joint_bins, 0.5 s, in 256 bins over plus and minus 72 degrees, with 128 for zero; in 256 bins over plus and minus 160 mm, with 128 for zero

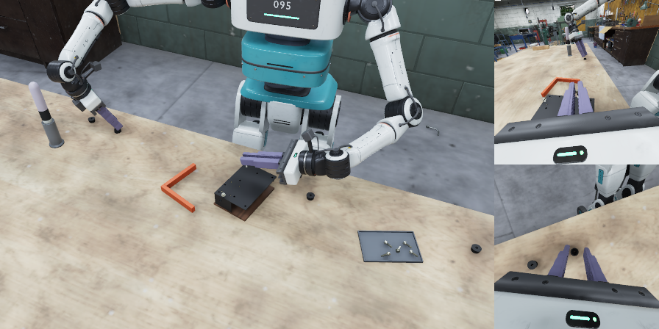R joints 64 79 -86 75 -76 90 -150, 309 -516 42, -34 25 -90, 60 80 0, 36. L joints 29 29 -41 86 -69 66 -77, 431 -18 113, -10 -96 -27, -99 9 6, 8. Torso joints 359. Base. Camera 1271 244 918, -70 -22 -68, -29 96 -1

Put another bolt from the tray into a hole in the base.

128 128 128 128 128 128 128 71 127 119 128 118 130 128 114 1 128 128 128 128
